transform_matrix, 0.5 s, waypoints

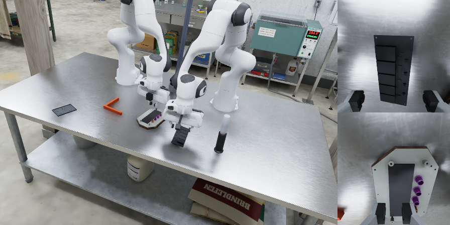R 381 -9 81, 1 1 -100, 18 98 1, 22. L 510 209 69, 0 1 -100, 10 -100 -1, 80. Camera 1554 472 842, -80 -26 -54, -36 93 8
right matrix: -0.984 0.178 0.009 0.381 0.178 0.984 0.006 -0.009 -0.007 0.007 -1.000 0.081; gripper: 0.022
left matrix: 0.995 0.095 0.005 0.510 0.095 -0.995 0.006 0.209 0.005 -0.006 -1.000 0.069; gripper: 0.080

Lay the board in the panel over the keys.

right matrix: -0.984 0.178 0.008 0.381 0.178 0.984 0.006 -0.009 -0.007 0.007 -1.000 0.081
left matrix: 0.996 0.094 0.003 0.511 0.094 -0.996 0.001 0.209 0.003 -0.001 -1.000 0.018
